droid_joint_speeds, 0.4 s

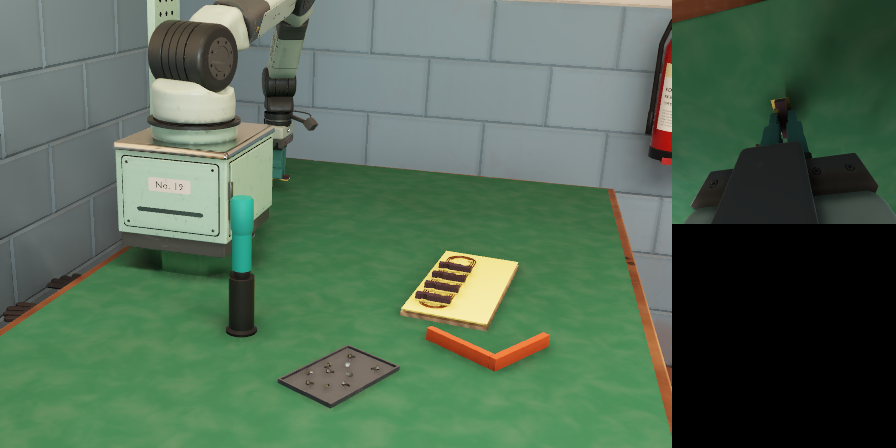R joints -76 67 26 83 -40 40 -61, -17 524 39, 1 0 -100, -1 100 0, 13. Camera 577 -1385 552, -21 93 -31, 97 24 4

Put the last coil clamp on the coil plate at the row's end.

[0.39, -0.32, -0.06, 0.63, -0.08, -0.30, -0.07, 0.91]
